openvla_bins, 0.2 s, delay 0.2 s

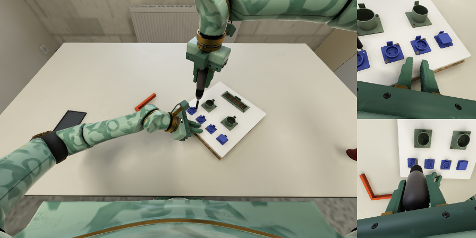R 80 -130 443, 0 53 85, 82 49 -30, 34. L 82 39 530, 80 19 56, 16 84 -52, 15. Base. Head 0 58. Camera 517, 0 -53 -85

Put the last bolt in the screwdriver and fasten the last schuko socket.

128 129 129 128 128 128 0 128 128 128 128 128 128 35 128 128 128 128 128
